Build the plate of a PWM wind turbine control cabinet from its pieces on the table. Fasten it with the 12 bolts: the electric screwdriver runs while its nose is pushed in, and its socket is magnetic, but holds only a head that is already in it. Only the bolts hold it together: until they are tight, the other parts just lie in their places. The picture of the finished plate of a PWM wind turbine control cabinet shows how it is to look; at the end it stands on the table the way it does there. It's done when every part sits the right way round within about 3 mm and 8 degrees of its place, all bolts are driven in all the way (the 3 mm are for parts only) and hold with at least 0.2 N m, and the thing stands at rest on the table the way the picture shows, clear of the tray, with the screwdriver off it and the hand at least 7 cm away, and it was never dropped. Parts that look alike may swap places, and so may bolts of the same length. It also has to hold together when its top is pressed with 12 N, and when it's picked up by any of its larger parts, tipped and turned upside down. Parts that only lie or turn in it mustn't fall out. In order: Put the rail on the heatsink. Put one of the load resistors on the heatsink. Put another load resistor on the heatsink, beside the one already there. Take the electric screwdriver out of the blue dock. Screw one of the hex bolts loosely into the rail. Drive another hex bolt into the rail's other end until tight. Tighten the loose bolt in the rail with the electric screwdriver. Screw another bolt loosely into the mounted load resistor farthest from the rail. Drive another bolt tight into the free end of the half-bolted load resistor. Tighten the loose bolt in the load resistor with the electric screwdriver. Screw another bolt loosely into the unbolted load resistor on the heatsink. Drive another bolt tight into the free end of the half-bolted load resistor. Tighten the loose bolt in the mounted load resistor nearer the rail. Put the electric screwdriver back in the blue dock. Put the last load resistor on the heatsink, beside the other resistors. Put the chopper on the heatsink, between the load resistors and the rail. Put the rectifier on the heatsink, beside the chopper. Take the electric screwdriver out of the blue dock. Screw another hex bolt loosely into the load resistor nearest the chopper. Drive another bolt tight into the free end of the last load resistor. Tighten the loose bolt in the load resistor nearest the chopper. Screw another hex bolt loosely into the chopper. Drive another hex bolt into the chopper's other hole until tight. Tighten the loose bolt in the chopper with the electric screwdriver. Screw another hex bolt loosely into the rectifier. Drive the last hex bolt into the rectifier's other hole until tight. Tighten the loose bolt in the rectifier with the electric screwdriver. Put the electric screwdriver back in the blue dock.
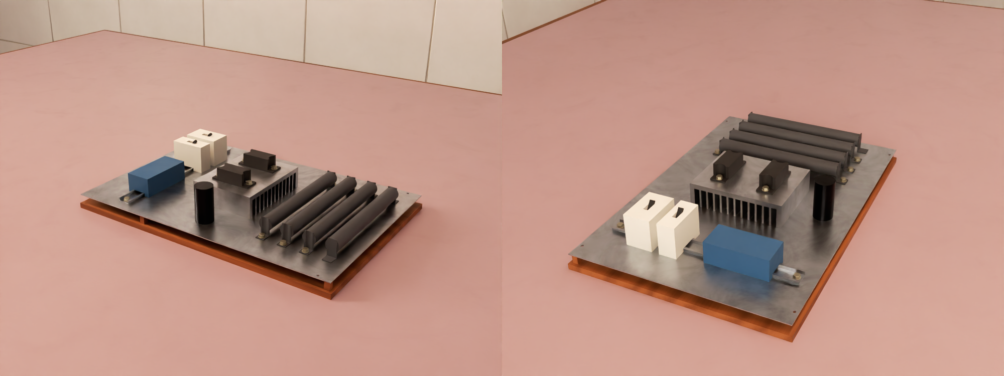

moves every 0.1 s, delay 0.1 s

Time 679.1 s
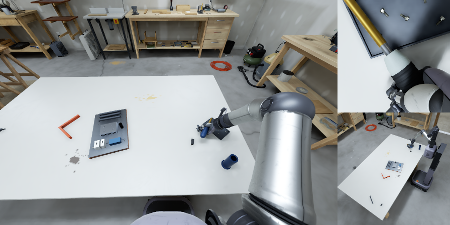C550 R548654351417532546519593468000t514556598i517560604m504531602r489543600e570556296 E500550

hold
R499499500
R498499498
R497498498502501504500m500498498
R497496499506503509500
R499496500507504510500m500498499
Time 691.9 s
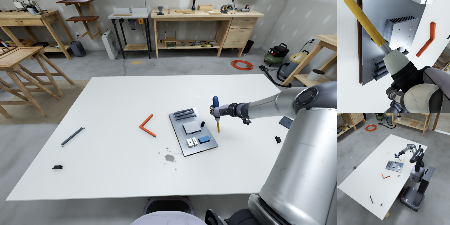C550 R570630365505547588409538486000t514556598i518560605m504531601r490543600e574542286 E500550

R474486502503500503500t501510494i499492498
R462481503505500504500
R454478504506500505500
R451476504506500505500
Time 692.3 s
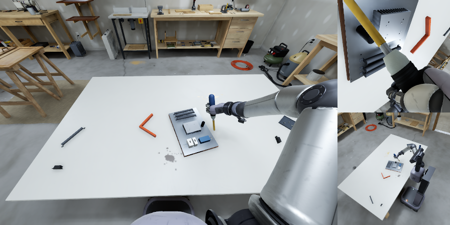C550 R562626366504543590407535487000t514555598i518560604m504531601r490543600e573540285 E500550

R457479503505500504500
R465482502504500503500e501495495
R478488501503500502500
R488492500
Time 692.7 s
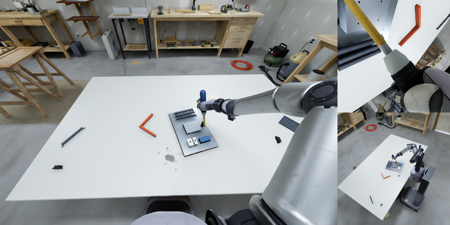C550 R549620368503538592406532490000t514555598i518560604m504531601r490543600e572537283 E500550

R494495500501499501500
Rt502511493
hold
R499499499
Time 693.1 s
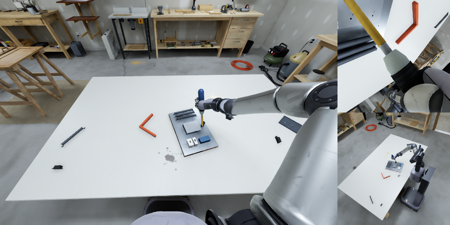C550 R547618368502537593406531489000t514556598i518560604m504531601r490543600e573537282 E500550

hold
Rt501510494
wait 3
Rm500499499
hold
Rt502511493
hold
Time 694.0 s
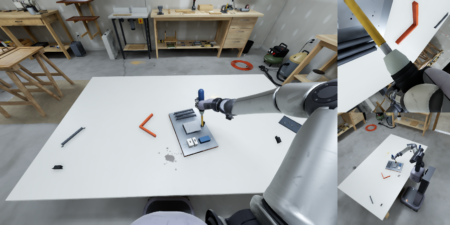C550 R547618368502537593406531489000t514556598i518560604m504531601r490543600e573537282 E500550

R499498500m500499500
R499498503501500501500t502510494
R500496512503500502500
R501493522507501504500
R502492531510501506500m500498499
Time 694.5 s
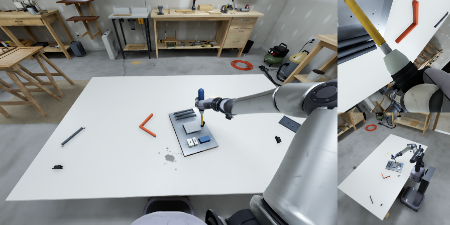C550 R547618370501536593405531490000t514556598i518560604m504531602r490543600e573538283 E500550

R503491536512501507500
R504492539513500508500
R504492540514500508500
R504494540513500508500
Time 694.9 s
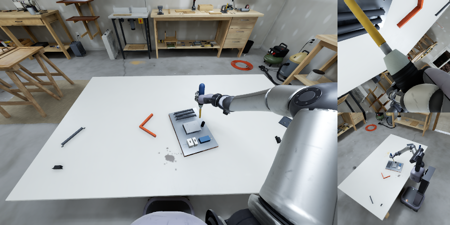C550 R548616381500524597403525494000t514556598i518560604m504531602r490543600e574545288 E500550

R503496537513500507500
R501503528510500506500
R500511518507500504500
R499518508
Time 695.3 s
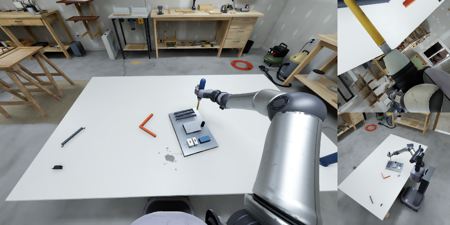C550 R550615393498511599402518496000t514556598i518560604m504531602r490543600e572555294 E500550

R499520503
R498517500
R498511499
hold
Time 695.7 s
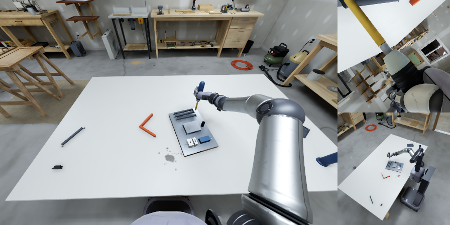C550 R550621395498507600401516497000t514556598i518560604m504531602r490543600e571563297 E500550

R499501498500500500500
R499499499
hold
hold
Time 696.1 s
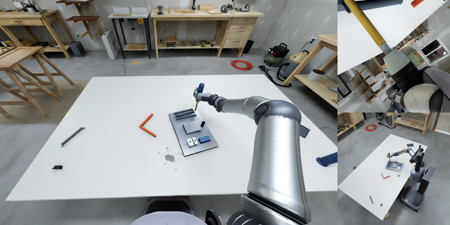C550 R550622395498507600401516497000t514556598i518560604m504531602r490543600e571564297 E500550

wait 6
Rt501510494
R498499498
R498500498
R497502498
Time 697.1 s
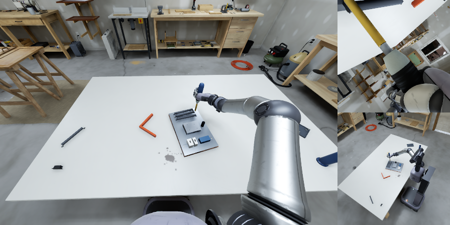C550 R550622395498507600401516497000t514556598i518560604m504531602r490543600e571564297 E500550

R497503498
R496502499
R497501499
hold
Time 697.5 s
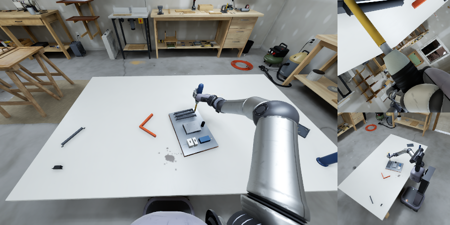C550 R549624395498507600401516497000t514556598i518560604m504531602r490543600e571565297 E500550

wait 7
R499499498
hold
R499501498
hold
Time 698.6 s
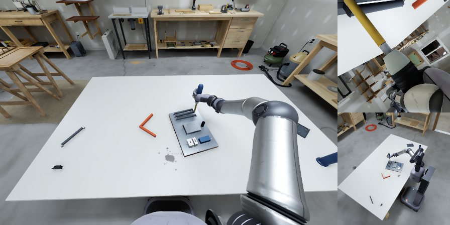C550 R549624395498507600401516497000t514556598i518560604m504531602r490543600e571565297 E500550

R499501499
R499500499
R499500498
hold
hold
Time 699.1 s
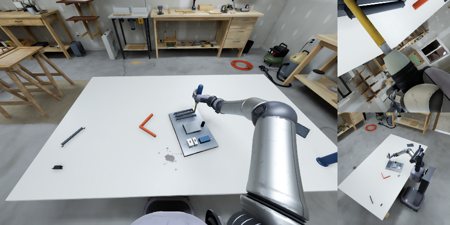C550 R549625395498507600401516497000t514556598i518560604m504531602r490543600e571565298 E500550

hold
hold
hold
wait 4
R500498499t502510494
